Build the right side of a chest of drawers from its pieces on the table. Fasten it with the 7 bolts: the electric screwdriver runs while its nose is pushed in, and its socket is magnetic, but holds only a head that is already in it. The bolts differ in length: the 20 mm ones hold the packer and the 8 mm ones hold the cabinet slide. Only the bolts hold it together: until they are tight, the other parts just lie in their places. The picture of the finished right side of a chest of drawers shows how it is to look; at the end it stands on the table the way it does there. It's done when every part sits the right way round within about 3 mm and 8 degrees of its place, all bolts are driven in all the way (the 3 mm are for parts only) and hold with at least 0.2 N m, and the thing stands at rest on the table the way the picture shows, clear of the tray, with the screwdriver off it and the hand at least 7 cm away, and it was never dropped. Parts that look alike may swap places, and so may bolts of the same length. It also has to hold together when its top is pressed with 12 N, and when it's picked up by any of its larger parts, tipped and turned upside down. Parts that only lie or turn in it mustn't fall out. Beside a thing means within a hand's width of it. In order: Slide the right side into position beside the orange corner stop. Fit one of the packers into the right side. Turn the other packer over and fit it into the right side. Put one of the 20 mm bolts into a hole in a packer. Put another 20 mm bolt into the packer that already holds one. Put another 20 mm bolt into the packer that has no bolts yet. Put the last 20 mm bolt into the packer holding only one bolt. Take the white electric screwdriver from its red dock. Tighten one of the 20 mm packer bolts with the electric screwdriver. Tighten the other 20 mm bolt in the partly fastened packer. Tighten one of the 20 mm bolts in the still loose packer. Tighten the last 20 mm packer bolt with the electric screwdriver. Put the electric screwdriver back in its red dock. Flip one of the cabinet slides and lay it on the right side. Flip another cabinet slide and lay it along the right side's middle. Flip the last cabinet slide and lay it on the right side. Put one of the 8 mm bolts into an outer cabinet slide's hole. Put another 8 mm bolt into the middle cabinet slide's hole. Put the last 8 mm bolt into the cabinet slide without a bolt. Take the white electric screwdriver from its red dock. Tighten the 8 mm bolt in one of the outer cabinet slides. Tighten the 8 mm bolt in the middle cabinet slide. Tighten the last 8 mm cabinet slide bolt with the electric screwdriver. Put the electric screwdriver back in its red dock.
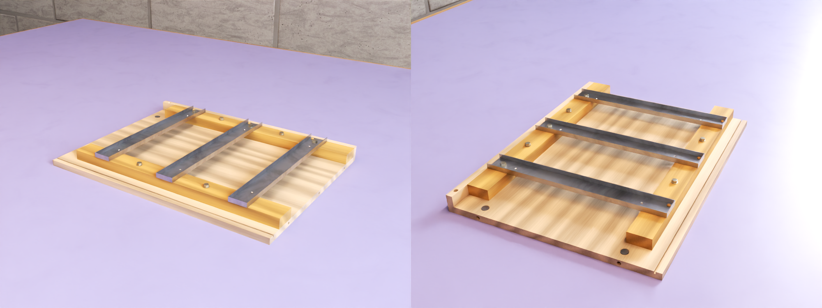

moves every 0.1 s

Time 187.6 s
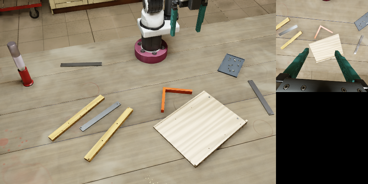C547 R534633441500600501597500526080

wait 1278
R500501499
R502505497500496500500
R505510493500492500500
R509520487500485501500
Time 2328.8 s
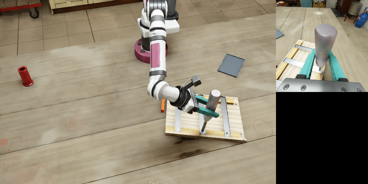C547 R564686399584553509509502400036

hold
hold
hold
hold
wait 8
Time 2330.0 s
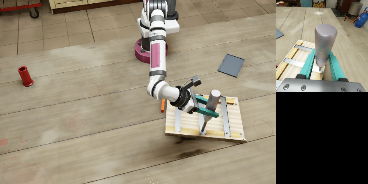C547 R564686399584553509509502400036

hold
hold
hold
hold
hold
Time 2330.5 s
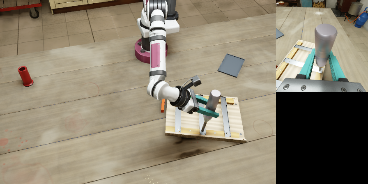C547 R564686399584553509509502400036

hold
hold
hold
hold
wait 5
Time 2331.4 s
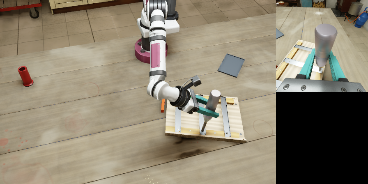C547 R564686399584553509509502400036

hold
hold
hold
hold
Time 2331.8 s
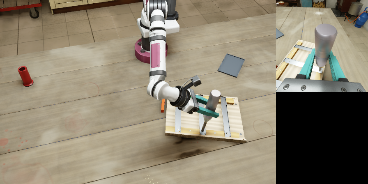C547 R564686399584553509509502400036

hold
hold
hold
hold
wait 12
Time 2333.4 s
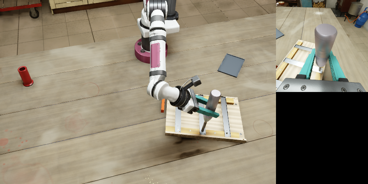C547 R564686399584553509509502400036

hold
hold
hold
hold
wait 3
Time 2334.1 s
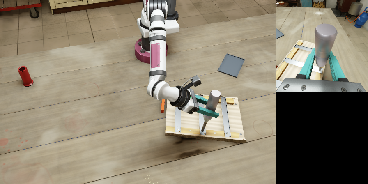C547 R564686399584553509509502400036

hold
hold
hold
hold
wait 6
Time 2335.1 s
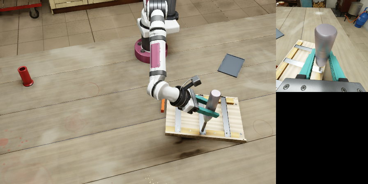C547 R564686399584553509509502400036

hold
hold
hold
hold
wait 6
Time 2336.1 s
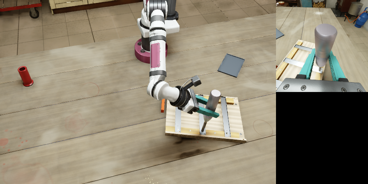C547 R564686399584553509509502400036

hold
hold
hold
hold
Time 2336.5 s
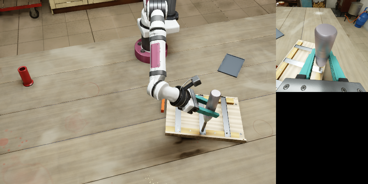C547 R564686399584553509509502400036

hold
hold
hold
hold
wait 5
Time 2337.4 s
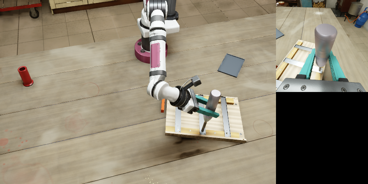C547 R564686399584553509509502400036

hold
hold
hold
hold
hold
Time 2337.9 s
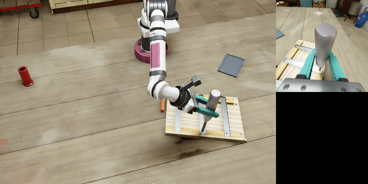C547 R564686399584553509509502400036

hold
hold
hold
hold
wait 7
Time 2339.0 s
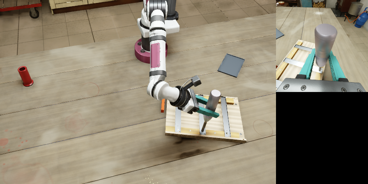C547 R564686399584553509509502400036

R500500499500500500500
hold
hold
hold
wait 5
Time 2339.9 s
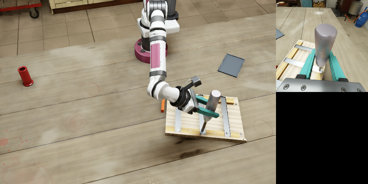C547 R564687399584553509509503400036

hold
hold
hold
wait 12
R501500499
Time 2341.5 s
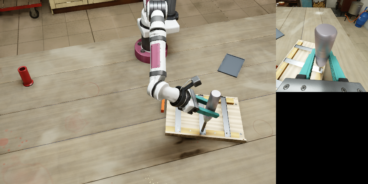C547 R564687399584553509509503400036

R501499499500500500500
R501499499
hold
hold
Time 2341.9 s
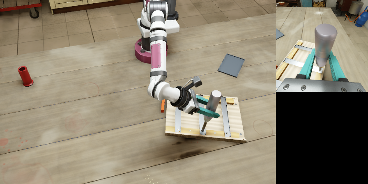C547 R564687398584553509509503400036

hold
hold
hold
hold
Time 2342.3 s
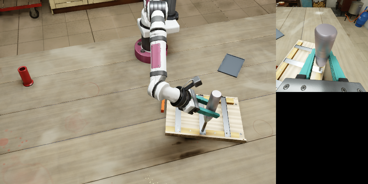C547 R564686398584553509509503400036

hold
hold
hold
hold
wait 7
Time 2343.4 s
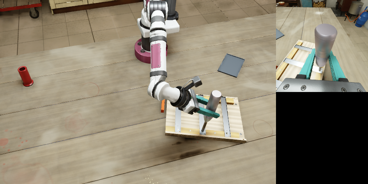C547 R564686398584553509509503400036

hold
hold
hold
hold
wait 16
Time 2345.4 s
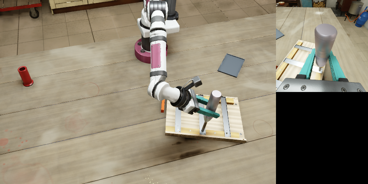C547 R564687398584553509509503400036

hold
hold
hold
hold
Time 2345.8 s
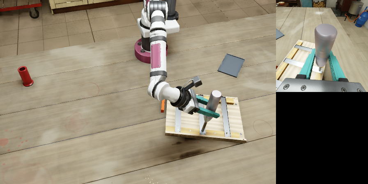C547 R564687398584553509509503400036

hold
hold
hold
hold
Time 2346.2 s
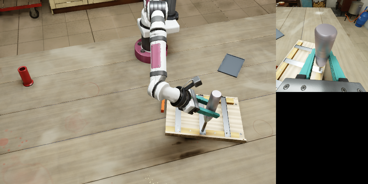C547 R564687398584553509509503400036

hold
hold
hold
hold
hold
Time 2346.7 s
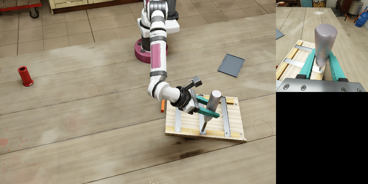C547 R564687398584553509509503400036

hold
hold
hold
hold
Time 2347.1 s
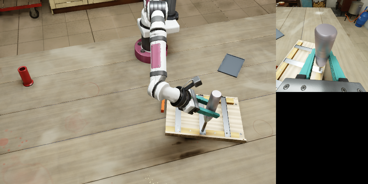C547 R564687398584553509509503400036

hold
hold
hold
hold
hold
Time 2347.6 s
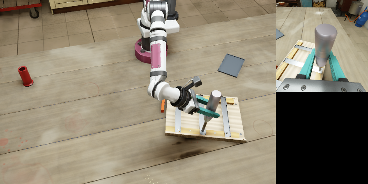C547 R564687398584553509509503400036

hold
hold
hold
hold
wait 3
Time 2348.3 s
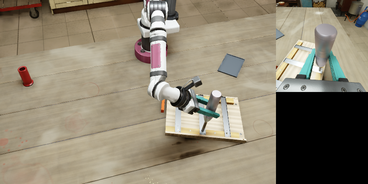C547 R564687398584553509509503400036

hold
hold
hold
hold
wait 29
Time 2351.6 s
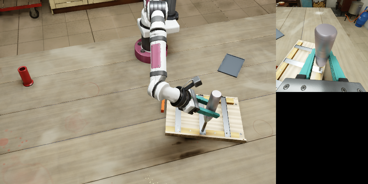C547 R564687398584553509509503400036

hold
hold
hold
hold
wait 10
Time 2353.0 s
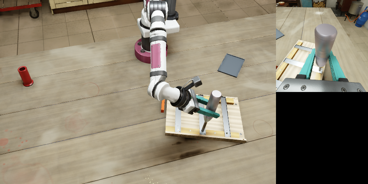C547 R564687398584553509509503400036

hold
hold
hold
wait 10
R500501500
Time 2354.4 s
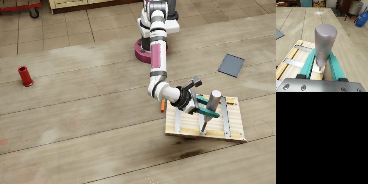C547 R564687398584553509509503400036

R500503500500500500500
R500504500
hold
hold
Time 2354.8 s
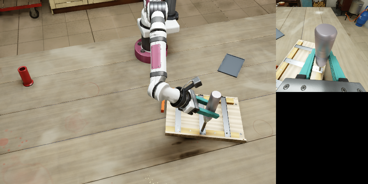C547 R564687399584554510509504400036

hold
hold
hold
hold
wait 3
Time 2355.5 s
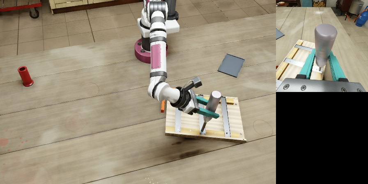C547 R564687399584554510509504400036

hold
hold
hold
hold
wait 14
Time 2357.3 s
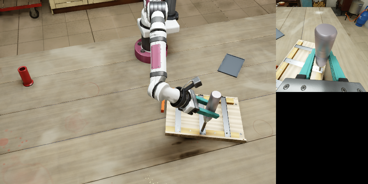C547 R564687399584554510509504400036

hold
hold
hold
hold
hold
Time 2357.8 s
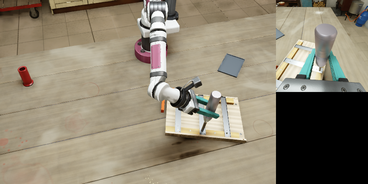C547 R564687399584553510509504400036

hold
hold
hold
hold
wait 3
